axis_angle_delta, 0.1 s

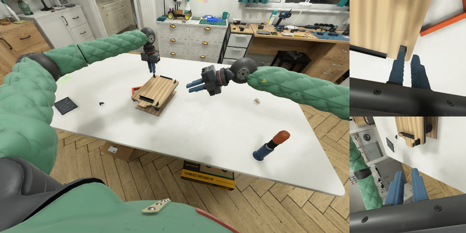R 602 64 242, -1 86 -50, -1 -50 -86, 15. L 874 360 133, 1 0 -100, 13 99 1, 13. Camera 139 20 589, 63 16 -76, 24 -97 0

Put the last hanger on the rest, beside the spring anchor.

right position: -0.2 0.1 0.0; rotation: 0.17 -0.98 0.03 0.4
left position: -1.8 1.9 0.8; rotation: -0.01 0.03 1.00 10.5; gripper: 2.9
